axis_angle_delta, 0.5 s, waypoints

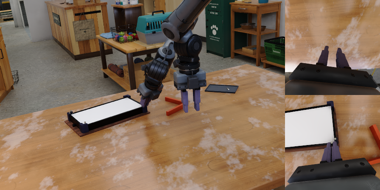R 436 -30 58, 30 -50 -81, -84 -55 2, 6. L 284 288 152, 0 1 -100, -99 -12 0, 28. Base. Camera 438 1294 583, 0 -94 -35, -99 3 -10

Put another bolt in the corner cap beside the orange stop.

right position: -0.1 0.1 -0.3; gripper: 0.5
left position: 0.0 0.0 0.0
